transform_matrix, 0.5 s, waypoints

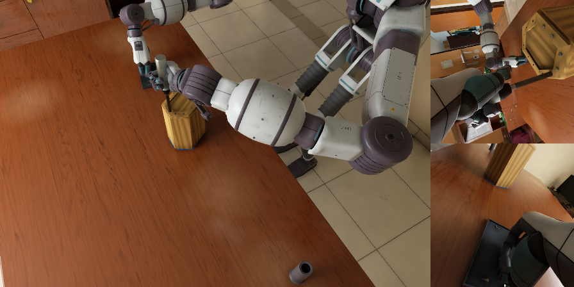R 744 -352 1, 1 2 -100, 32 95 2, 0, tips 24 50 133, 28 66 135, 9 55 79. L 842 25 316, 79 -43 -42, 52 85 10, 0, tips 84 -118 98, 31 -43 87, 7 -40 72. Base. Camera 962 710 1008, -26 -49 -83, -89 46 1
right matrix: -0.946 0.324 0.009 0.744 0.324 0.946 0.021 -0.352 -0.001 0.023 -1.000 0.001; gripper: 0.000; thumb: 0.024 0.050 0.133; index: 0.028 0.066 0.135; middle: 0.009 0.055 0.079
left matrix: -0.318 0.517 0.795 0.842 0.297 0.851 -0.434 0.025 -0.900 0.098 -0.424 0.316; gripper: 0.000; thumb: 0.084 -0.118 0.098; index: 0.031 -0.043 0.087; middle: 0.007 -0.040 0.072
base: 0.000 0.000 0.000

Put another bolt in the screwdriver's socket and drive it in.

right matrix: -0.946 0.323 0.007 0.744 0.323 0.946 0.020 -0.352 0.000 0.022 -1.000 -0.001; thumb: 0.025 0.054 0.131; index: 0.028 0.063 0.134
left matrix: -0.313 0.517 0.797 0.842 0.296 0.850 -0.435 0.025 -0.902 0.100 -0.419 0.311; thumb: 0.083 -0.118 0.098; index: 0.031 -0.043 0.081; middle: 0.007 -0.045 0.070
